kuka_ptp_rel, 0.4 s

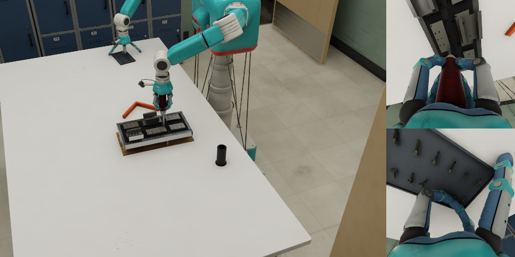R joints 71 54 -100 79 -88 54 -47, 495 -333 3, 1 0 -100, -5 -100 0, 0, tips 0 -4 111, 91 0 113, 0 6 111, -91 0 113. L joints 96 86 -117 90 -70 61 -47, 448 509 179, 2 0 -100, 50 -87 1, 26, tips 0 21 122, 21 0 122, 0 -19 122, -19 0 122. Torso joints 458. Base. Camera 754 2011 1233, -22 -76 -61, -96 28 1

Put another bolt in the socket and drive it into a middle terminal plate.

R: PTP_REL {A1 0.84, A2 0.89, A3 0.17, A4 1.32, A5 0.14, A6 0.75, A7 0.44}
R: SET_thumb({thumb_x 0.0, thumb_y 2.4, thumb_z -2.7})
R: SET_index({index_x -4.5, index_y 0.0, index_z 3.8})
R: SET_middle({middle_x 0.0, middle_y -3.2, middle_z -3.7})
R: SET_ring({ring_x -0.2, ring_y 0.0, ring_z -1.2})
L: GRIP(11.4)
L: SET_thumb({thumb_x 0.0, thumb_y 0.0, thumb_z 1.0})
L: SET_ring({ring_x 0.0, ring_y 0.0, ring_z 1.0})
